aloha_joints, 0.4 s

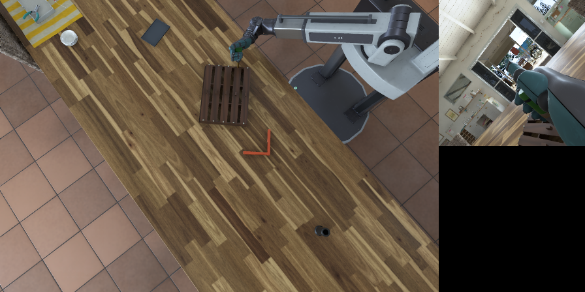R joints 57 68 113 101 -82 -26, 547 -346 222, 52 85 8, 84 -53 11, 0, tips 66 95 79, 22 40 79, 5 36 77, -11 35 75, -28 39 75. Torso joints 663. Base. Camera 1005 122 1434, -11 -17 -98, -79 61 -2
[0.987, 1.183, 0.113, 1.767, -1.429, -0.452, 0.00, 0.066, 0.095, 0.079, 0.022, 0.040, 0.079, 0.005, 0.036, 0.077, -0.011, 0.035, 0.075, -0.028, 0.039, 0.075, 0.663, 0.000, 0.000, 0.000]

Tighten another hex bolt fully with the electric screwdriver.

[0.986, 1.176, 0.115, 1.777, -1.433, -0.455, 0.00, 0.064, 0.096, 0.080, 0.022, 0.039, 0.073, 0.005, 0.036, 0.070, -0.011, 0.034, 0.069, -0.028, 0.039, 0.072, 0.663, 0.000, 0.000, 0.000]
